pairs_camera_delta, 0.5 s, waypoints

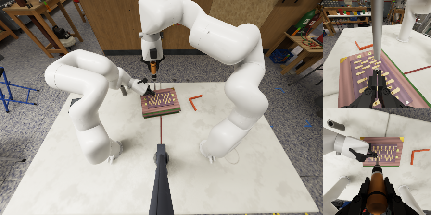R -47 -234 611, 0 54 84, 98 -16 11, 31. L -72 -111 816, 90 40 20, -25 82 -52, 2. Camera 794, 0 -53 -85

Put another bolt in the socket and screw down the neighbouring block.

R: position x=-1 y=+16 z=+26 grip=-31 | L: position x=+0 y=-1 z=-1 rotation rx=-0.1 ry=+0.0 rz=-0.1 grip=-2
